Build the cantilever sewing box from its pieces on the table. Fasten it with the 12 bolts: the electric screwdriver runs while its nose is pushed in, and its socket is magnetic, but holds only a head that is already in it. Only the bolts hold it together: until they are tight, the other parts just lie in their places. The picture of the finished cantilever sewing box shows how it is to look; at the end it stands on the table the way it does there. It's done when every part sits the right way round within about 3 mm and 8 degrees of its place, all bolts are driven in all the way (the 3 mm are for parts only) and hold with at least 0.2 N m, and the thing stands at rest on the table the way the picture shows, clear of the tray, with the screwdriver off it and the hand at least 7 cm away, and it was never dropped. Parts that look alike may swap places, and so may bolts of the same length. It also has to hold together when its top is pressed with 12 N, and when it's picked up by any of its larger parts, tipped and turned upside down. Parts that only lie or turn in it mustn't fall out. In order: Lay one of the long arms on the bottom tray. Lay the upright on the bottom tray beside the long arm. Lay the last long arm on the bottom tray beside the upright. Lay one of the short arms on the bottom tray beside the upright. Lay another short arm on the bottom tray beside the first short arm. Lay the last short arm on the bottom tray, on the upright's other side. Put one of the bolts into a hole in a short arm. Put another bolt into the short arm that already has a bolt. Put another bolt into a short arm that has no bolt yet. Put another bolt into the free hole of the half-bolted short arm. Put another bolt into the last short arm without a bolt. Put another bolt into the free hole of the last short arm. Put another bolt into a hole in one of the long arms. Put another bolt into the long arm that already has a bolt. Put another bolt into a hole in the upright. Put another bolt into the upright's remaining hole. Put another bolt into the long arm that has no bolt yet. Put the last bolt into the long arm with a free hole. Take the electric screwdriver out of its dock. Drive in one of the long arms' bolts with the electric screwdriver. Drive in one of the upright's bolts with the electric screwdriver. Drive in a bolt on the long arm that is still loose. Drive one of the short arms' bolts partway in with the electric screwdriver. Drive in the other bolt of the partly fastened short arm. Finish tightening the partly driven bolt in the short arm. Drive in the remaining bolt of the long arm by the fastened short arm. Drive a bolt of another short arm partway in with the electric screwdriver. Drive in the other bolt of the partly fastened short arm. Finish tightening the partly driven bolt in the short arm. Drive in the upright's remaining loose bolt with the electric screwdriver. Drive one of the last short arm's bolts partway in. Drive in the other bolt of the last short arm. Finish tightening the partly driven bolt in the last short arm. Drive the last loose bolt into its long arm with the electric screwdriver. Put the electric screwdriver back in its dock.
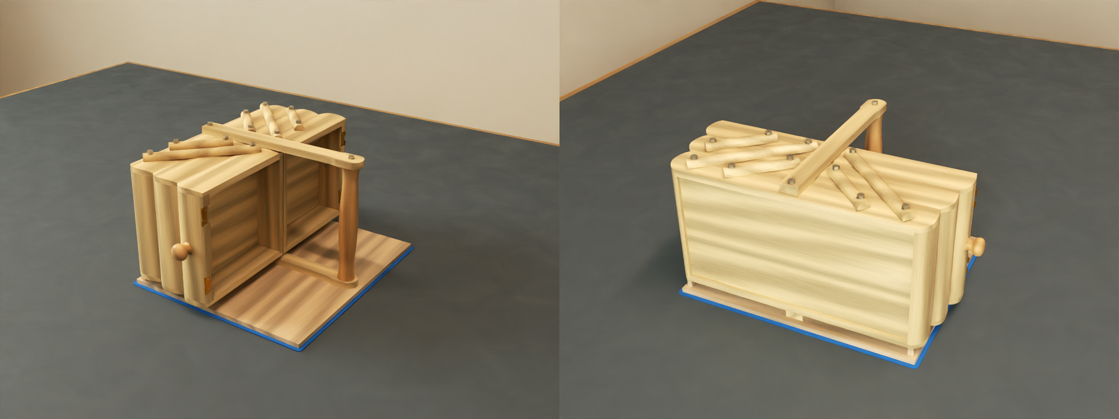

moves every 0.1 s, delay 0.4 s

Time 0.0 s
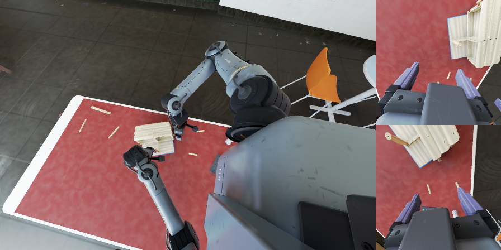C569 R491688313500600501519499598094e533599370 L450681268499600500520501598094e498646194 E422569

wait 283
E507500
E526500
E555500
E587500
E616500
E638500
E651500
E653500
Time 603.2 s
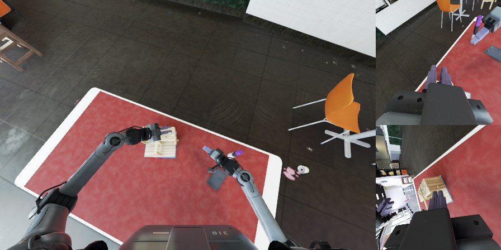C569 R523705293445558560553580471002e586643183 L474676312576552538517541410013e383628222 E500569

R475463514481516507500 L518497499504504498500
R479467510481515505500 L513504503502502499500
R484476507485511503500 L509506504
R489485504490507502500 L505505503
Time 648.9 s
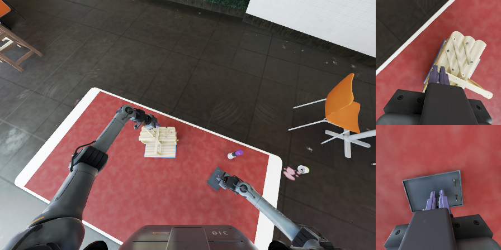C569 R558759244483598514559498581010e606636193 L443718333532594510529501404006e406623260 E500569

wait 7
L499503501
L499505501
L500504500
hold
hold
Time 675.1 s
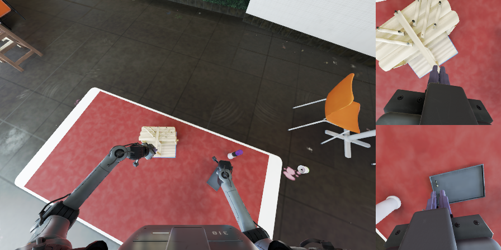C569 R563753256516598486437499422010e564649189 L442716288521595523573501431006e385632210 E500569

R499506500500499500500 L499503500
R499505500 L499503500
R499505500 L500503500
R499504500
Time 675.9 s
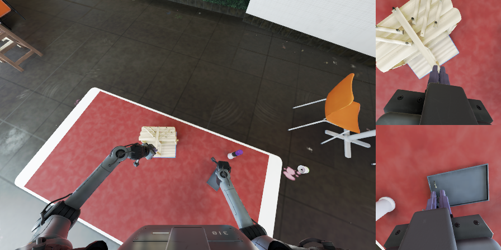C569 R562758256516598486438499421010e563649192 L442718288521595523573501431006e386632210 E500569

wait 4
R500501500
R500503500
hold
R500501500
hold
hold
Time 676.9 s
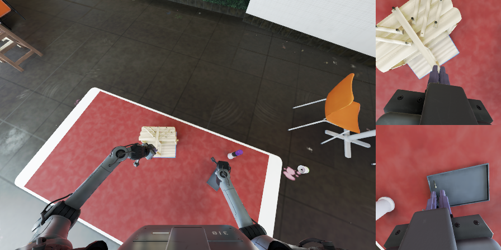C569 R562759256516598486438499421010e563649192 L442719288521595523573501431006e386632210 E500569

hold
Re496500501
hold
hold
hold
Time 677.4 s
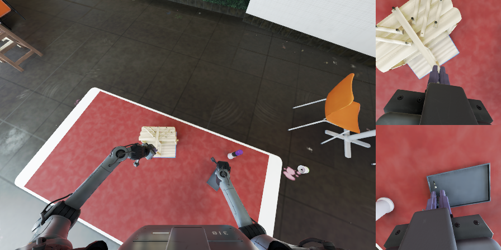C569 R562759256516598486438499421010e562649193 L442719288521595523573501431006e386632210 E500569

hold
R500500501
hold
hold
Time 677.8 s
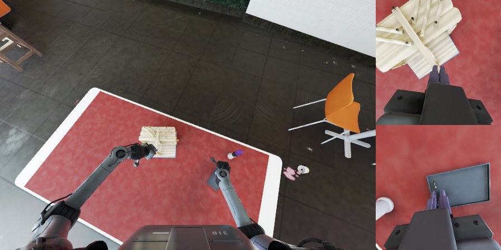C569 R562759256516598486438499421010e561649193 L442719288521595523573501431006e386632210 E500569

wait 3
Re494500501
hold
hold
R501500500
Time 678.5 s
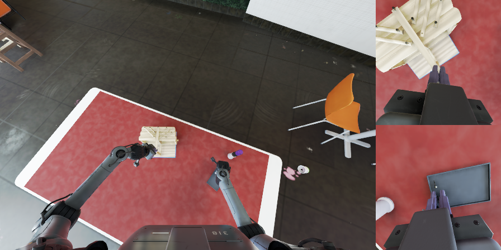C569 R562759256516598486438499421010e561649193 L442719288521595523573501431006e386633210 E500569

hold
hold
L500501500
L501503500
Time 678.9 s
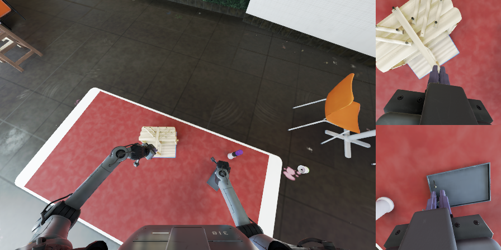C569 R562759256516598486438499421010e560649193 L442719288521595523573501431006e386633210 E500569

L501504500
hold
hold
L500500500
hold
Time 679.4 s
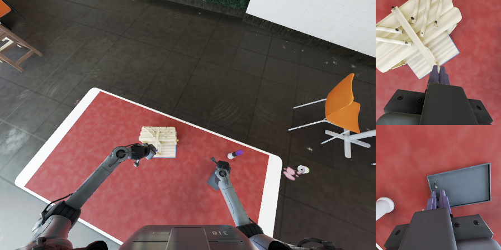C569 R562759256516598486438499421010e560649193 L442719288521595523573501431006e386633210 E500569

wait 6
R500501500 L500501500
R500502500
R500502500 L501502500
R500502500 L501502500
R500502500 L500503499
R500502500 L500503499
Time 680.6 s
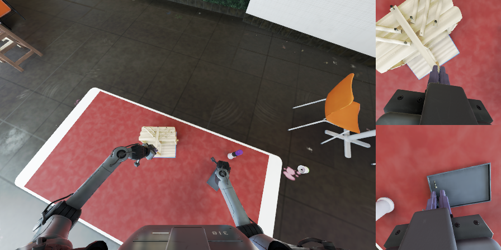C569 R562760256516598486438499421010e560649193 L442720288521595523573501431006e387633210 E500569

R500502500 L500503499
R500503499
L500501499
R500502499 L500502499
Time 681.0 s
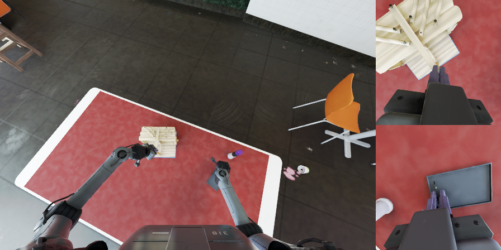C569 R562761256516598486438499421010e559649194 L442721288521595523573501431006e387633210 E500569

hold
hold
L500501499
hold
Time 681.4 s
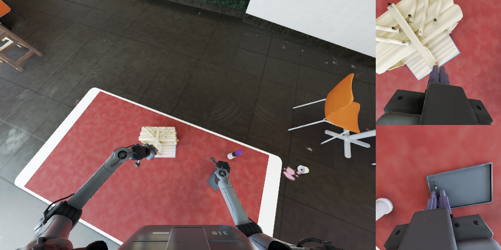C569 R562761256516598486438499421010e559649194 L442722288521595523573501431006e387633210 E500569

hold
hold
hold
hold
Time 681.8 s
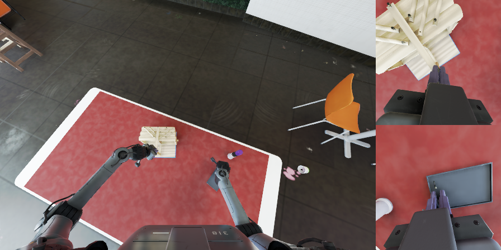C569 R562761256516598486438499421010e559649194 L442722288521595523573501431006e387633210 E500569

hold
Re462499510 Le503503497
hold
L499502499
